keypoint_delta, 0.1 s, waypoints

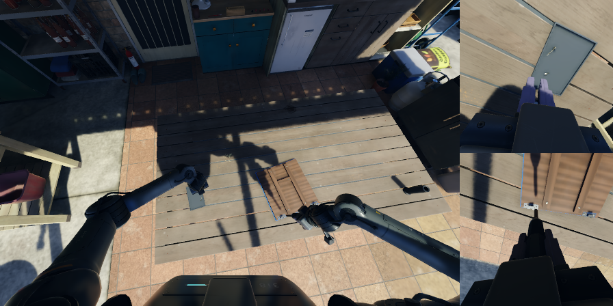R 326 775 -18, 0 100 0, 78 0 62, 29. L -176 929 132, -9 100 -1, -88 -9 -47, 10. Base. Head 0 69. Camera 1002, 0 93 36, 100 0 0

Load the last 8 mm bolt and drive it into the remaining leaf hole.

R500499498522501520477500484 L478504487503502517519500496 B500500500 E503500
